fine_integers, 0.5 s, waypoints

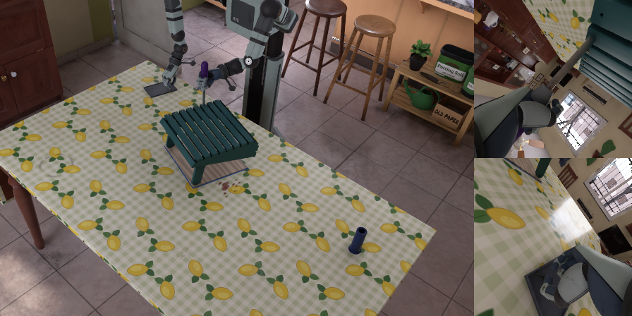R 456 -172 25, 0 0 -100, 100 10 0, 3, tips 14 28 90, 15 51 92, 5 36 62, -8 34 55. L 642 212 301, 94 34 -9, -34 94 7, 0, tips 30 -53 87, 17 -30 58, 4 -29 58, -8 -26 53. Base. Camera 1823 1338 1449, -58 -44 -69, -65 75 7
45613,-17175,2458,-21086,-23267,57,307,1445,2790,9050,1524,5102,9175,503,3613,6207,-815,3358,5537,64240,21220,30068,-2357,16574,3155,0,2959,-5261,8673,1660,-2990,5835,414,-2919,5780,-778,-2648,5326,0,0,0

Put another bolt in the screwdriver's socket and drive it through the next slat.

45714,-17256,1821,-21085,-23266,63,173,1445,2890,9050,1524,5002,9175,471,3650,6131,-814,3352,5594,64174,21196,29619,-2352,16559,3244,0,2920,-5385,8570,1811,-3807,4766,384,-3895,5051,-839,-3537,4355,-27,-39,-1
